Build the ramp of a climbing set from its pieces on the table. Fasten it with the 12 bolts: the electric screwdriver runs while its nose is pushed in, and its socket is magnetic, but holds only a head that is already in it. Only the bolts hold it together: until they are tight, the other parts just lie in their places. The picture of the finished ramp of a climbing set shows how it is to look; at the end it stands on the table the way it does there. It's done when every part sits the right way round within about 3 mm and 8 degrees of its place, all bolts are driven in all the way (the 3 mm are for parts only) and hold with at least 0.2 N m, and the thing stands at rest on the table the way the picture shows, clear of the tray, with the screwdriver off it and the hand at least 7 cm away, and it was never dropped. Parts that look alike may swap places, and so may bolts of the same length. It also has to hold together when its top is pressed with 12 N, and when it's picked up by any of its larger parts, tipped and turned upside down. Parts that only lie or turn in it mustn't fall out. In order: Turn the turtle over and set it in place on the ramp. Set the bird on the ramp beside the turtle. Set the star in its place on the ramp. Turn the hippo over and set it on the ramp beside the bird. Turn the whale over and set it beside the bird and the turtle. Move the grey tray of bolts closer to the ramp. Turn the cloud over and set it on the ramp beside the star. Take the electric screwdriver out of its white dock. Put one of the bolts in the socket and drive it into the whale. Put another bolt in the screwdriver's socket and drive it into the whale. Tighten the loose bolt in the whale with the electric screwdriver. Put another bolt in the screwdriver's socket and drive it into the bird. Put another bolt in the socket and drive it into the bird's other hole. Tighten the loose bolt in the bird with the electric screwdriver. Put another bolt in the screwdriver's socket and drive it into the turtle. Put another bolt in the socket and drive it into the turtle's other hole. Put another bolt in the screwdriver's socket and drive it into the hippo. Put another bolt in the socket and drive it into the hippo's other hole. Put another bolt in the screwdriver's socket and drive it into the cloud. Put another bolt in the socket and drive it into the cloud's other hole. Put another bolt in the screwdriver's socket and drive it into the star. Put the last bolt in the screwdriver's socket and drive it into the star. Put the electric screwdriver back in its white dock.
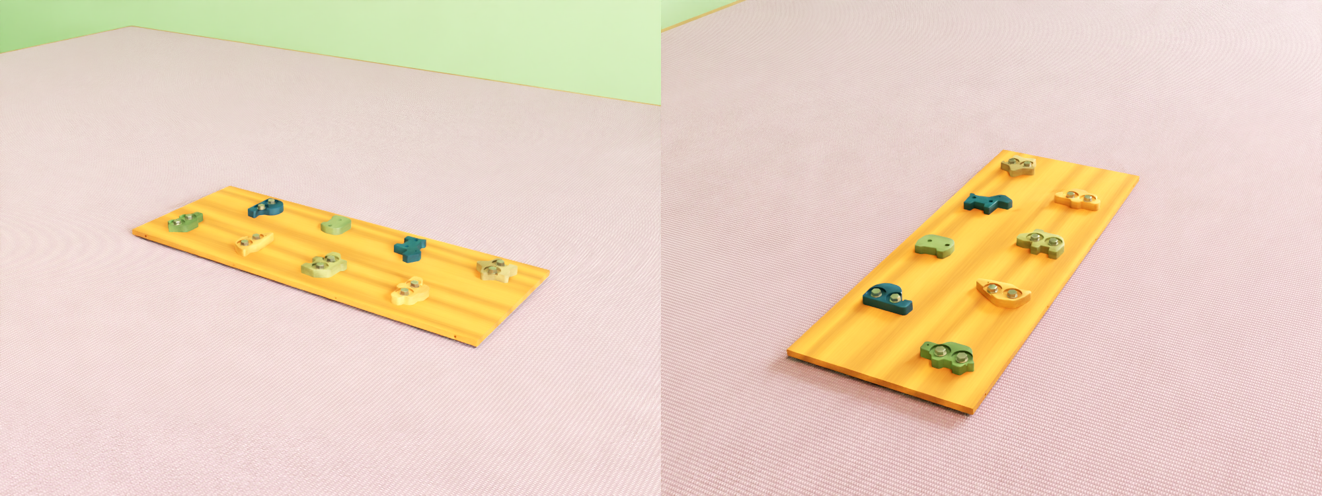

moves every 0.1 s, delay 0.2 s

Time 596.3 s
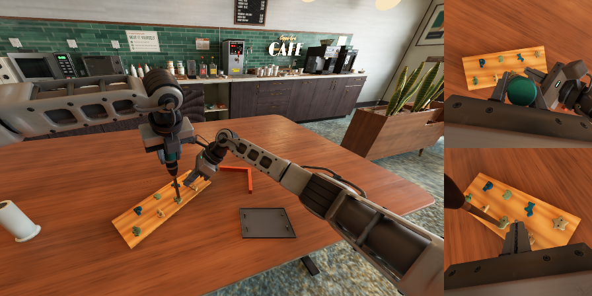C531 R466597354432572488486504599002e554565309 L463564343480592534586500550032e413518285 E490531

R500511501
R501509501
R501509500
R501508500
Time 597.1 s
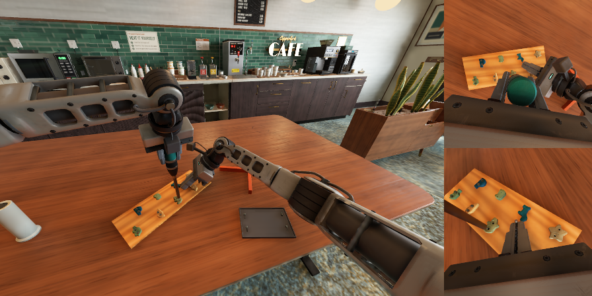C531 R463604356429569488482499598002e550567308 L463564343480592535586500550032e413518286 E490531

hold
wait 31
L500502501
L500503501
L500503501
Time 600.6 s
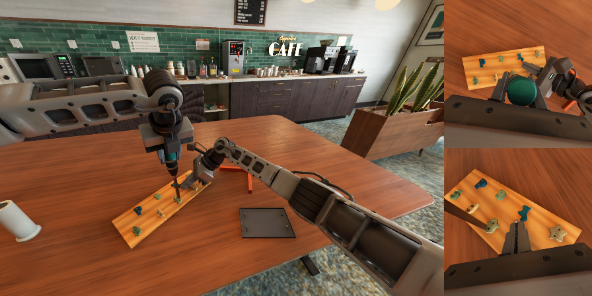C531 R464604356429569488482499598002e550567308 L463564343480592535586500550032e413518286 E490531

L500502501
L500502501
hold
hold
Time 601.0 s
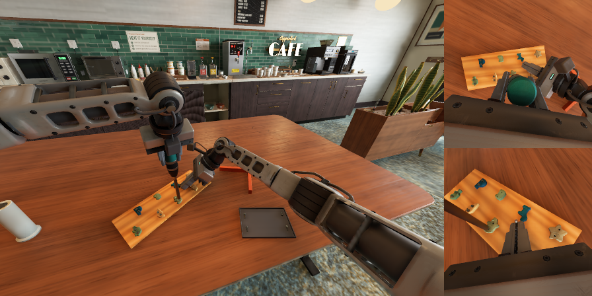C531 R464604356429569488482499598002e550567308 L463565343480592535586500550032e413519286 E490531

hold
hold
hold
hold
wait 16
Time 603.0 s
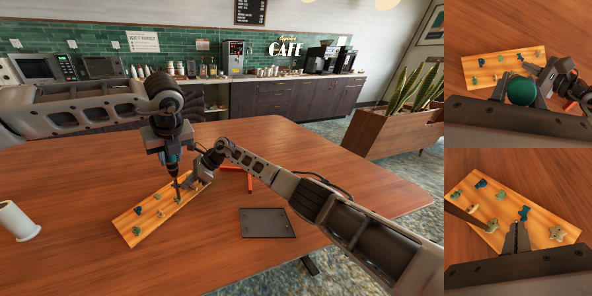C531 R464604356429569488482499598002e550567308 L463565343480592535586500550032e413519286 E490531

hold
L499500501
hold
L498500500500500499500
hold
L499501501
L500503501
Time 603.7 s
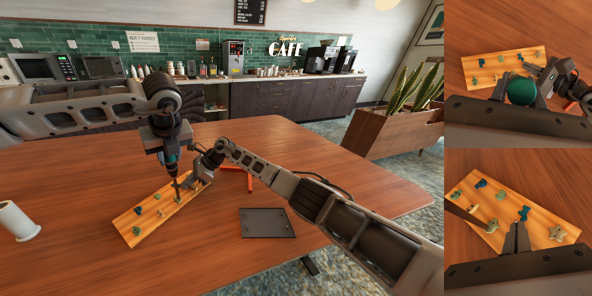C531 R463604356429569488482499598002e550567308 L462565343481592535586499551032e412519286 E490531

L500504501
L500505501
L500506501
L500507501
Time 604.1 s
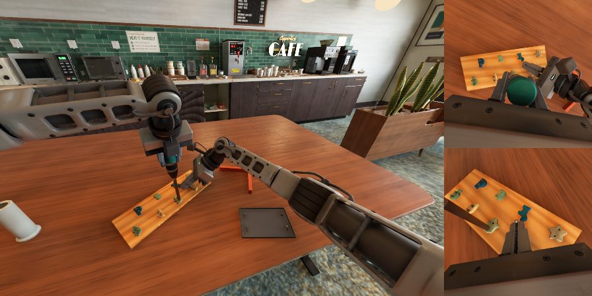C531 R464604356429569488482499598002e550567308 L462566343481592535586499550032e412519286 E490531

L499507501
L499507501
L499507501
hold
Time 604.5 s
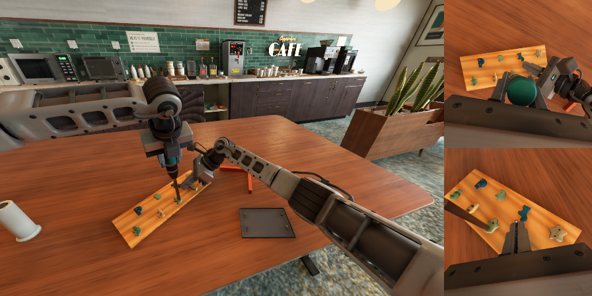C531 R463604356429569488482499598002e550567309 L462567343481592535586499550032e412520286 E490531

L499507501
hold
L499507501
L499508501
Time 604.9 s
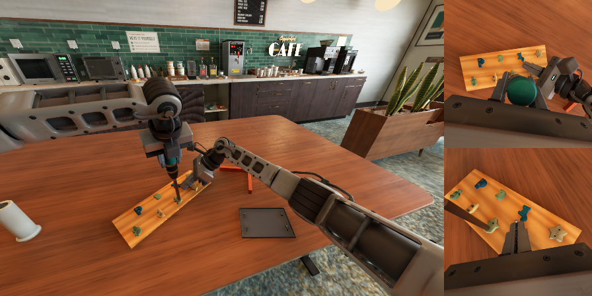C531 R463604356429569488482499598002e550567309 L462567343481592535586499550032e411520286 E490531

hold
L499508501
hold
L499509501
